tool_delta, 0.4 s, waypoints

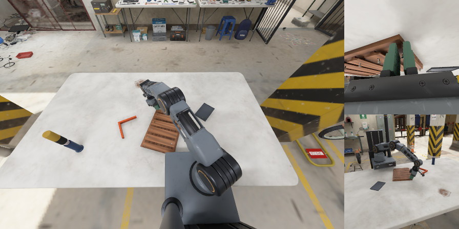R -110 700 527, 31 93 -21, 51 3 86, 10. Base. Camera 733, 0 83 55, 100 0 0

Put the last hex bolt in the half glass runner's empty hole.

R472496430 B500500500
